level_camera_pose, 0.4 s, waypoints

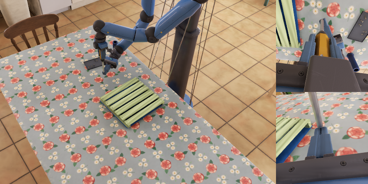R -199 1325 1393, -40 17 -90, -92 0 40, 1. L -205 1164 1382, 0 100 0, -55 0 83, 29. Base. Camera 1414, 2 74 68, 100 -2 0
R450831598460517410408500540001 L449791596500600500445500583029 B500500500

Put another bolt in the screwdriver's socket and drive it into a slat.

R450831598460518410408500540000 L449790595500600500423500564000
